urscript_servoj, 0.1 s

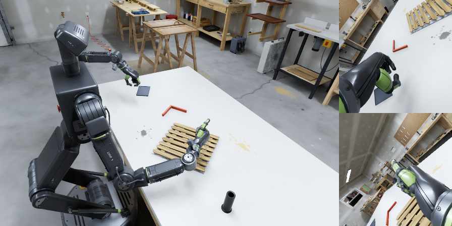R joints 8 30 13 87 120 -51 4, 524 -296 223, 24 97 9, 95 -26 16, 0, tips 65 95 79, 22 35 63, 6 32 58, -11 29 52, -27 35 68. L joints 25 79 -25 125 79 -59 5, 401 290 172, 0 0 -100, -82 57 0, 4, tips 17 -33 107, 18 -61 108, 6 -43 74, -10 -41 66, -22 -39 60. Torso joints 397. Base. Camera -52 -1002 942, 41 70 -59, 88 -48 4
servoj([0.1461, 0.5239, 0.2322, 1.5205, 2.0953, -0.8901, 0.0646]) # right
rq_move(255) # right
set_thumb([0.065, 0.095, 0.079]) # right
set_index([0.022, 0.035, 0.063]) # right
set_middle([0.006, 0.032, 0.058]) # right
set_ring([-0.011, 0.029, 0.052]) # right
set_little([-0.027, 0.035, 0.068]) # right
servoj([0.4316, 1.3873, -0.4368, 2.1801, 1.3820, -1.0212, 0.0846]) # left
rq_move(245) # left
set_thumb([0.017, -0.033, 0.107]) # left
set_index([0.018, -0.061, 0.108]) # left
set_middle([0.006, -0.043, 0.074]) # left
set_ring([-0.010, -0.041, 0.066]) # left
set_little([-0.022, -0.039, 0.060]) # left
set_torso([0.397])
set_base([0.000, 0.000, 0.0000])

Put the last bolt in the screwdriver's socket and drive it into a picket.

servoj([0.1434, 0.5159, 0.2338, 1.5119, 2.0999, -0.8931, 0.0619]) # right
rq_move(254) # right
set_index([0.022, 0.037, 0.061]) # right
set_middle([0.005, 0.036, 0.056]) # right
set_ring([-0.012, 0.031, 0.049]) # right
set_little([-0.027, 0.036, 0.065]) # right
servoj([0.4328, 1.3859, -0.4369, 2.1797, 1.3816, -1.0227, 0.0848]) # left
rq_move(246) # left
